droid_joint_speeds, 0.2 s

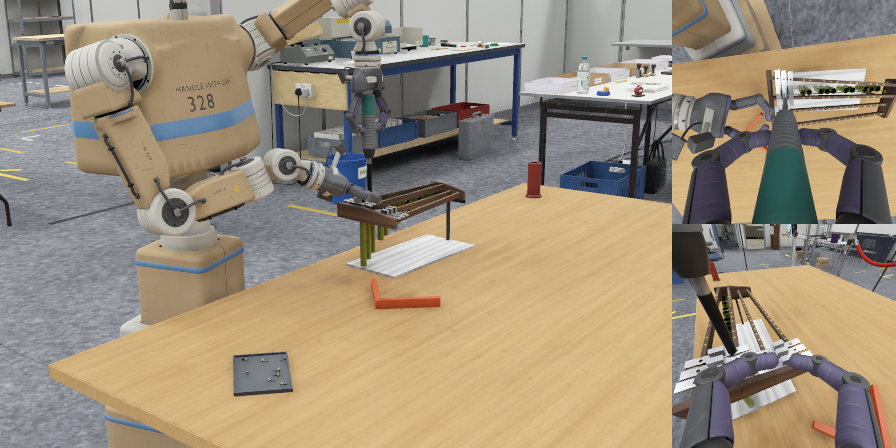R joints 16 -5 -60 96 12 -44 97, 399 151 179, 63 65 -42, 72 -70 0, 10, tips 0 -14 130, 0 13 130. L joints 129 26 -116 113 -68 28 65, 360 204 310, 1 -3 -100, 35 94 -2, 24, tips 0 22 130, 0 -19 130. Torso joints 541. Base. Camera 1088 -1553 640, -40 87 -27, 91 41 -3

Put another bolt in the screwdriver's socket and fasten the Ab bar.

[0.00, -0.01, 0.00, -0.01, 0.01, 0.00, -0.01, 0.92, 0.000, 0.000, 0.000, 0.000, 0.000, 0.000, -0.02, 0.01, -0.01, 0.01, 0.01, -0.03, 0.00, 0.93, 0.000, 0.000, 0.000, 0.000, 0.000, 0.000, 0.000, 0.000, 0.000, 0.00]
